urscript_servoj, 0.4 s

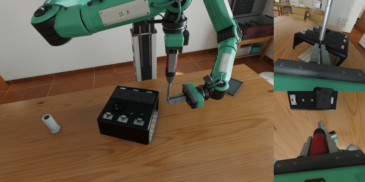R joints 74 22 -76 102 76 -100 2, 542 -27 333, 0 1 -100, -97 26 0, 36. L joints 27 25 -51 78 -52 52 -99, 542 -17 154, -1 -100 -8, -100 1 1, 5. Torso joints 784. Camera 963 -194 624, -74 7 -67, 16 98 -8
servoj([1.2858, 0.3803, -1.3289, 1.7782, 1.3304, -1.7419, 0.0351]) # right
rq_move(171) # right
servoj([0.4651, 0.4280, -0.8943, 1.3545, -0.9044, 0.9107, -1.7347]) # left
rq_move(243) # left
set_torso([0.784])

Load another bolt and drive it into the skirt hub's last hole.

servoj([1.2888, 0.4062, -1.3195, 1.8043, 1.3410, -1.7500, 0.0347]) # right
rq_move(254) # right
servoj([0.4652, 0.4759, -0.8954, 1.3821, -0.8959, 0.9190, -1.7096]) # left
rq_move(233) # left
